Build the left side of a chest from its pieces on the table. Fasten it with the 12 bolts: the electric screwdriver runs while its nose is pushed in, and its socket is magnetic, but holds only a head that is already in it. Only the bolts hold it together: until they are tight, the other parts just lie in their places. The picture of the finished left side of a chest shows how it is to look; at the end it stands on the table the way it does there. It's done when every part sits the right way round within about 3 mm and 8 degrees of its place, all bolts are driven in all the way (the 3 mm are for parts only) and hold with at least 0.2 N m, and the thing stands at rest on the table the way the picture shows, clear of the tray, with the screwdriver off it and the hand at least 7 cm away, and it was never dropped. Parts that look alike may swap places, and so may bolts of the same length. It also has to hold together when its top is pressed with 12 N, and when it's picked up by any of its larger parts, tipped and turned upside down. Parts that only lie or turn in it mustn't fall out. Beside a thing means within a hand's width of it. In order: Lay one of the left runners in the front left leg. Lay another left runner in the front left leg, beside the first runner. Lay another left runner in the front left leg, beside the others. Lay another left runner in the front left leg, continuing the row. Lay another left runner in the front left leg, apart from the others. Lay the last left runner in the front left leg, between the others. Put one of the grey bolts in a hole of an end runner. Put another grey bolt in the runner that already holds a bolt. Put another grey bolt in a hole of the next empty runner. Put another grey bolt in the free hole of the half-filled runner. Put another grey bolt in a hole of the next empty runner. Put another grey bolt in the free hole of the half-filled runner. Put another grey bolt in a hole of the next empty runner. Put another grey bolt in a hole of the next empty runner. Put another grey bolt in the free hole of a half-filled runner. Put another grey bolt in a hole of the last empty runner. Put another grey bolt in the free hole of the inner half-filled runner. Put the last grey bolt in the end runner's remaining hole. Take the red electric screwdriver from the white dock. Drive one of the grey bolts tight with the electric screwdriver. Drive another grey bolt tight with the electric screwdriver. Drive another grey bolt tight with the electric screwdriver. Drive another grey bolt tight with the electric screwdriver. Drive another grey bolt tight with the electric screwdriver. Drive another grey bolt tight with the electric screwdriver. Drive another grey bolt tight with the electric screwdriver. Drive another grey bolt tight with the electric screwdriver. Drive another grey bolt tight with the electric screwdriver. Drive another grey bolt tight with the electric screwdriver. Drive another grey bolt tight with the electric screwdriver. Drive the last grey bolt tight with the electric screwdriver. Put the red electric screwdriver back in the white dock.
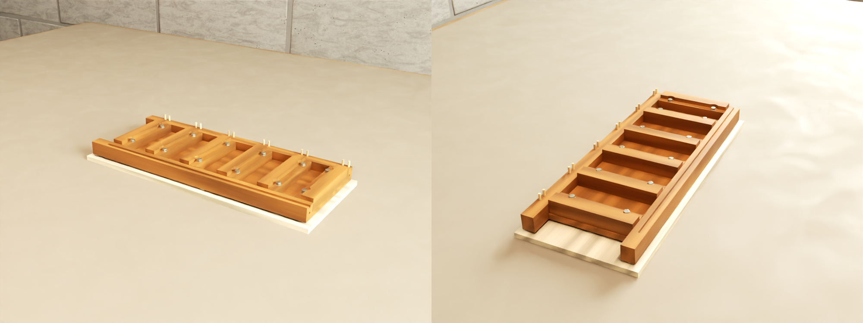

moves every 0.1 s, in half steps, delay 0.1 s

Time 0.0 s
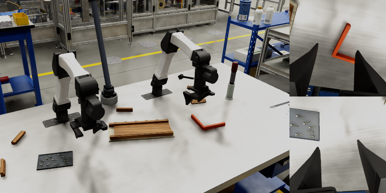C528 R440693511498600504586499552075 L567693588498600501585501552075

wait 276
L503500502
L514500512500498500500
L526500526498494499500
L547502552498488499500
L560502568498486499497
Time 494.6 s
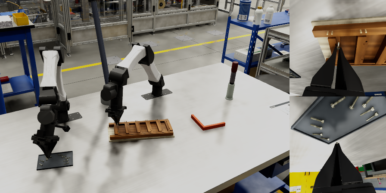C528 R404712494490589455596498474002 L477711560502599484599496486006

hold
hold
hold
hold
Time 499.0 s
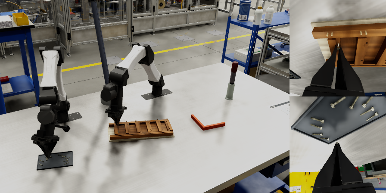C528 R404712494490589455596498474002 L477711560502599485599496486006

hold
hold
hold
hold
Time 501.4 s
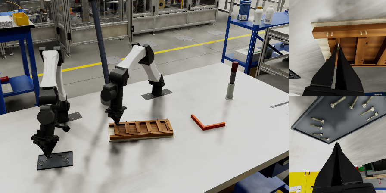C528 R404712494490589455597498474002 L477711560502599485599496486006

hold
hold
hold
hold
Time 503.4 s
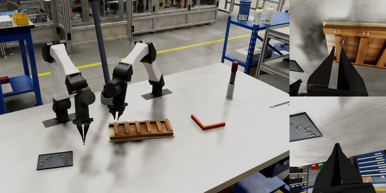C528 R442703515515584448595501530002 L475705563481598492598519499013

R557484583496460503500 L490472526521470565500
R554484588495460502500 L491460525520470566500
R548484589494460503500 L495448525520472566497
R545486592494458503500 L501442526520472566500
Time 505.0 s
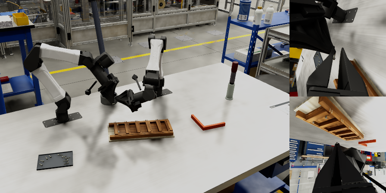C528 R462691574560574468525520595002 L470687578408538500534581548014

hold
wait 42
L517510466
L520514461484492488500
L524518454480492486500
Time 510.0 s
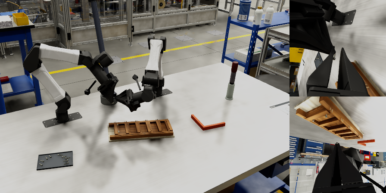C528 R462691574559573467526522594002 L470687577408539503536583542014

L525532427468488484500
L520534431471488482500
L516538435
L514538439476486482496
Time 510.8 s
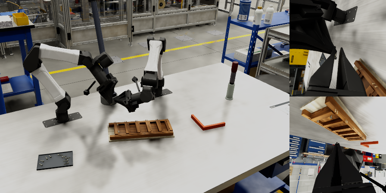C528 R461691573557574465526524593002 L468687576407538502536586536010

hold
L519532442477486480497
hold
L516520456485488489500
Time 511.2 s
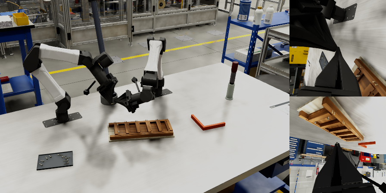C528 R461692578559576473520519596002 L469689573409542498540586532000

hold
L504516484
hold
hold
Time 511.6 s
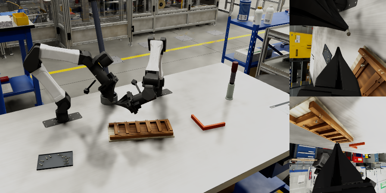C528 R462693580560577478517515597002 L470690569410543493540587529000

hold
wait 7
L503512495500498496514
L509510484496494495506
L516508475491492495500
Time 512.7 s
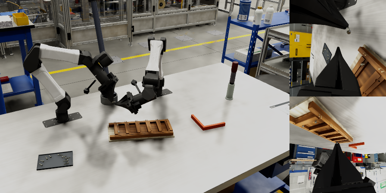C528 R462693580560577478517514598002 L470690568411544492541587529014

L515506478491494495504
hold
L503502495498498499500
L502500497498498499505
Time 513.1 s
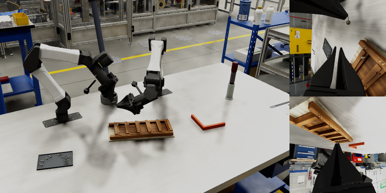C528 R462693580560577478517514598002 L472691566412546487541587527008

L501500498
L502500501500498500500
L506498506503498502500
L504496514505498503500
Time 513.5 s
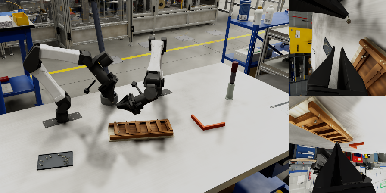C528 R462692580560577478517514598002 L472691566412546487541587527013

L505496519507496504500
L507496525510494503505
L508496523511494504500
L506496517511496504500
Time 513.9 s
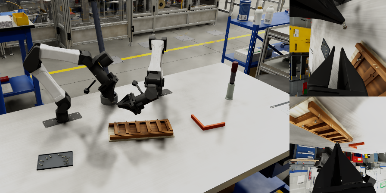C528 R462692580560577478517514598002 L473692570412545487539586534018

L503498504507496504497
L499498490505498503500
L496494482
L498494476
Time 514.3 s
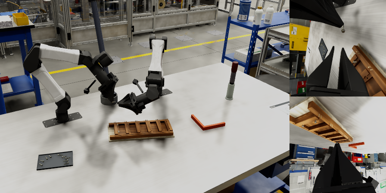C528 R462692580560577478517514598002 L473691570411544488537585538015

L500496479
L499500486
L499500490
hold
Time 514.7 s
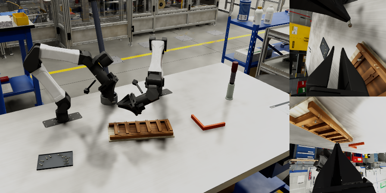C528 R462692580560577478517514598002 L473691567411544488537585538015

hold
L500500500
L500500500503500499500
hold
hold
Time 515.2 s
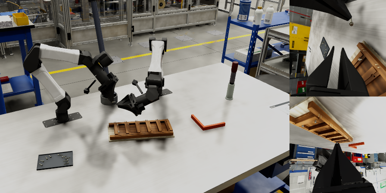C528 R462692580560577478517514598002 L473690566411544488537585539015

hold
hold
hold
hold
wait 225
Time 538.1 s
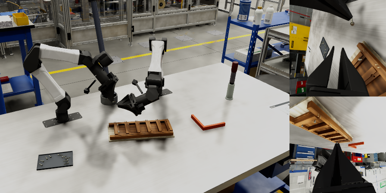C528 R462692581561577479517514598002 L473690566411544488537585539015

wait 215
L499502502502500501500
L498500508503502504500
L496500516503504506500
L493500521506504510500
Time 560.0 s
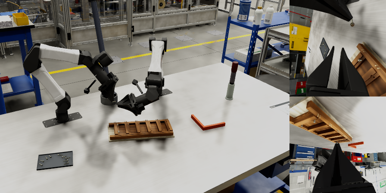C528 R462692581561577479517514598002 L473690567410543489536585539015

L491498525508504511500
L492494523506504510500
L493492517504504509500
L495492509
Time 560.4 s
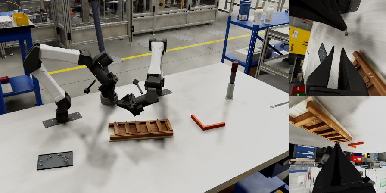C528 R462692581561577479517514598002 L471691572407537494531585543015

hold
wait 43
L498496503
L499496506
L500498512500500500500
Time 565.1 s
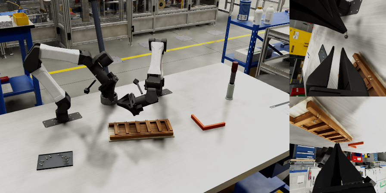C528 R462692581561577479517514598002 L471690572407536494531585543015

L501498519
L500500525
L497500526497498501500
L497502521
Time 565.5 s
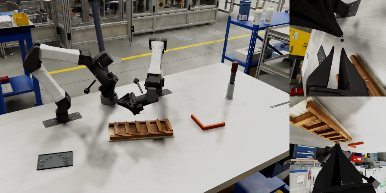C528 R462692581561577479517514598002 L472691576407536495530585543015

L491504516498500499500
L488504509
L485504506
L489502503
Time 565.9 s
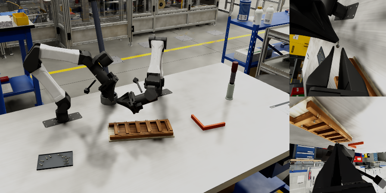C528 R462692581561577479517514598002 L470692579407536494530585543015

hold
L497500501
L497500501500498500495
hold
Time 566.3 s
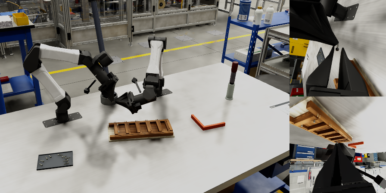C528 R462692581561577479517514598002 L469692579407536494530585543015

hold
hold
L498500499499500497497
hold
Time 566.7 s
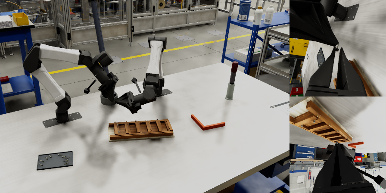C528 R462692581561577479517514598002 L469692579407536494530585544006

L498498499498500499497
hold
hold
L498500499498500499504
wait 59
R512496520509494496500
R512500544518486496500 L501500498
R513500554523484497506 L503500499500500500500
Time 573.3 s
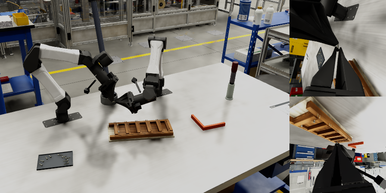C528 R462692581561577480516513598002 L469692579407536494530585544006

hold
R513496542516488495508
R512494539516490495500
R510488540516490495509 L499502486
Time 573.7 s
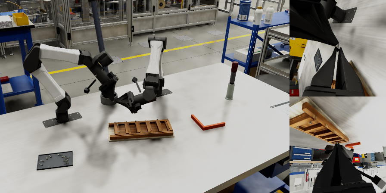C528 R462693583561578483513511599002 L469692580407536496530583547006

R503478539 L498504483491498495500
R497476521514496499500 L502506480
R492482493510504506500
R491498458507512513500 L497508480493500492500
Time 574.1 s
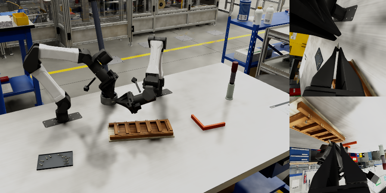C528 R461690585561578488512506599011 L469692579407537494531584545006

R492514424504518518500 L496518463488500480500
R489524406504522521500 L499532440481500464500
R483524403505522519500 L504542429477504451500
R475520401509522517500 L512548426477510439500
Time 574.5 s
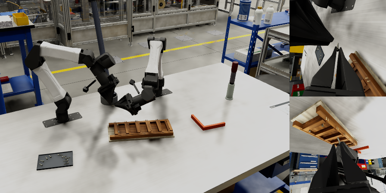C528 R460693570549585482524506597011 L469696570415551490545581537006

R470518398510522515500 L521548434477516434500
R462518400511522513500 L530542446480520434500
R451522404512522511500 L540532454483524433500
R443522410513520510500 L548520463484526434500
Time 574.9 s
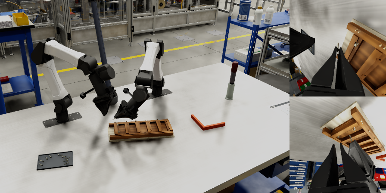C528 R453697550538591481539503592011 L473704556444581485579558519006

R439524413514520508500 L556510470486530435500
R432524418513520505500 L560504479490530437500
R424524423514520503500 L560498483492530441500
R417524431513520501500 L552500490496526450500
